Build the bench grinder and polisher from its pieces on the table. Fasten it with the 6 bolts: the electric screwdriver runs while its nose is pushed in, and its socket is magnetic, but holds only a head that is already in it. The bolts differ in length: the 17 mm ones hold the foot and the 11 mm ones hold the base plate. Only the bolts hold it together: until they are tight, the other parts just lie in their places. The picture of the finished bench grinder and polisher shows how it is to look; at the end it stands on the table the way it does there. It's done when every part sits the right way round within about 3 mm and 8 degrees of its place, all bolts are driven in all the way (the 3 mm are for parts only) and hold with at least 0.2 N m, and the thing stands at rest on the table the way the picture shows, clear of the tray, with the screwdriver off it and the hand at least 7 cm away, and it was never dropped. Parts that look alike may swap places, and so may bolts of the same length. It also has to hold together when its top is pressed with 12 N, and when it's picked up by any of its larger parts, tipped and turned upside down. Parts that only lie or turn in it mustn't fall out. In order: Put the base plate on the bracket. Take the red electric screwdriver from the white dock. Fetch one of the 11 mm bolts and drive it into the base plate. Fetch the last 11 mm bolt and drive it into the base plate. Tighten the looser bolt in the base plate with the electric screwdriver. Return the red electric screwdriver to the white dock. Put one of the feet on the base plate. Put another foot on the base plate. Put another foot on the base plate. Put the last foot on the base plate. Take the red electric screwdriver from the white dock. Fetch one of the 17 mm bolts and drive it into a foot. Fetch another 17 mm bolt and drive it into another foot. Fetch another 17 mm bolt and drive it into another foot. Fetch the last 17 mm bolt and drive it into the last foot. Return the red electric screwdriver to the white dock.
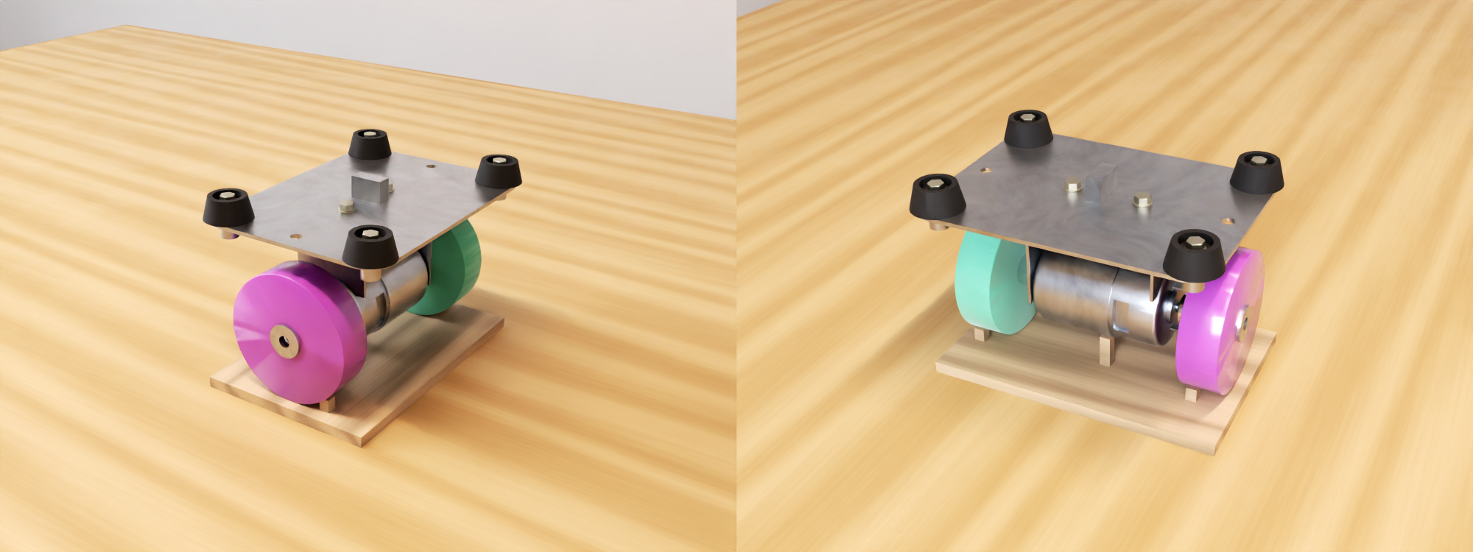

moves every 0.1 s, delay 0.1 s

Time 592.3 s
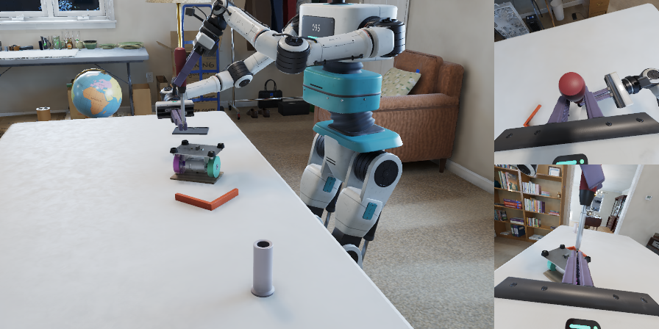C520 R449605628529517406404499471003e495578725 L445570627443582494490500599030e530541579

L500501500
L500501500
hold
L501501500
hold
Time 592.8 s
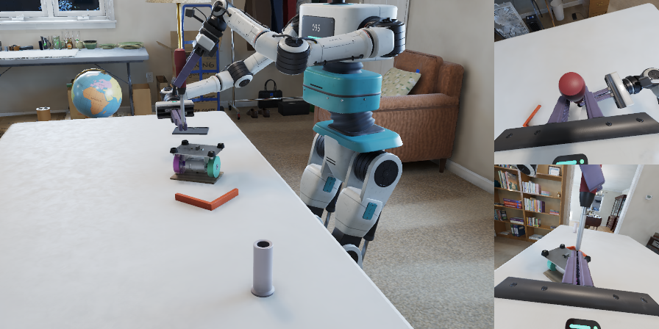C520 R448605628529517406404499471003e495578725 L445571627443582494490500599030e530542579

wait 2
L501501501
hold
L500501501
L500502501
L500503500
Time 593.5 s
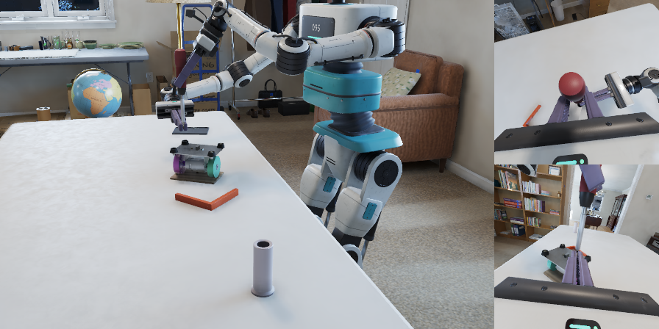C520 R449605628529517406404499471003e495578725 L445571627443582494489500599030e530542579

L501504500500500500500
L501504499
L501505499
L501506499
L501506499
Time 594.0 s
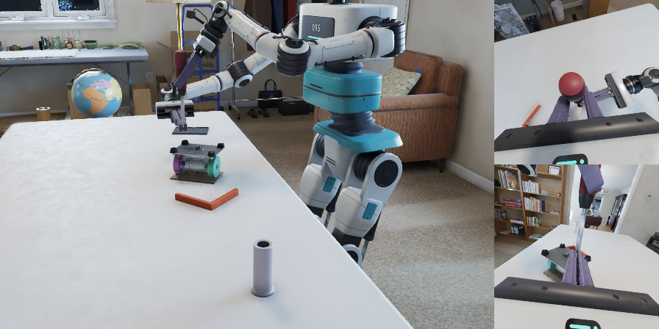C520 R448605628529517406404499471003e495578725 L445572627442582494490500599030e531543579

L501505499
R500498500499501499497
hold
hold
hold
